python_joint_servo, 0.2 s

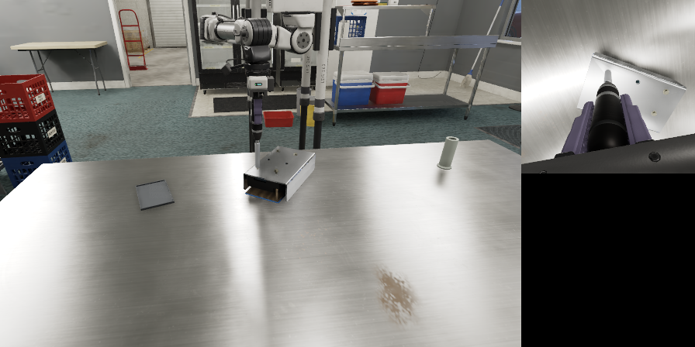R joints 72 97 -88 96 97 -92 -63, 727 -214 236, 0 0 -100, -100 4 0, 31. Torso joints 679. Base. Camera 1594 -305 520, -88 10 -47, 12 99 -1
arm.servo_j([1.255, 1.698, -1.535, 1.672, 1.696, -1.598, -1.106])
arm.gripper.move(0.031)
torso.move(0.679)
base.move(0.000, 0.000, 0.000)

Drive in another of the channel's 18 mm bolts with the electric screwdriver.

arm.servo_j([1.254, 1.691, -1.541, 1.671, 1.691, -1.594, -1.106])
arm.gripper.move(0.001)
